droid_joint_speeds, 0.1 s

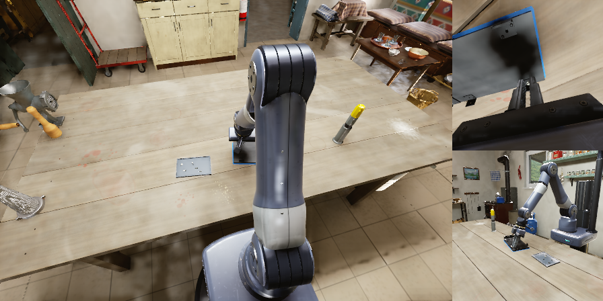R joints 8 42 97 -7 20 13, 551 -76 31, 34 -9 -94, 25 97 0, 10. Torso joints 430. Base. Camera 14 134 689, 60 -16 -78, -25 -97 0

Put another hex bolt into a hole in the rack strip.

[0.00, -0.08, -0.01, 0.03, 0.10, -0.03, 0.90, 0.000, 0.000, 0.000, 0.00]
